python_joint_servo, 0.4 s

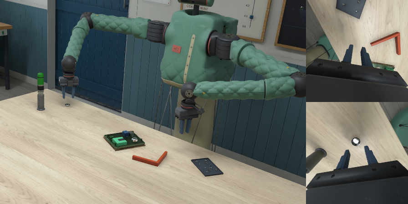R joints 93 87 -117 120 77 -69 -24, 538 -547 71, 1 0 -100, -86 52 -1, 44. L joints 80 66 -97 130 76 -80 -50, 561 286 130, 0 0 -100, 90 -44 0, 24. Torso joints 692. Base. Camera 2084 1066 898, -79 -51 -35, -57 82 9
right.servo_j([1.627, 1.522, -2.047, 2.091, 1.350, -1.201, -0.415])
right.gripper.move(0.044)
left.servo_j([1.401, 1.149, -1.699, 2.273, 1.329, -1.398, -0.874])
left.gripper.move(0.024)
torso.move(0.692)
base.move(0.000, 0.000, 0.000)

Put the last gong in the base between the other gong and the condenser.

right.servo_j([1.598, 1.530, -2.055, 2.064, 1.340, -1.163, -0.437])
left.servo_j([1.402, 1.149, -1.699, 2.272, 1.330, -1.398, -0.876])
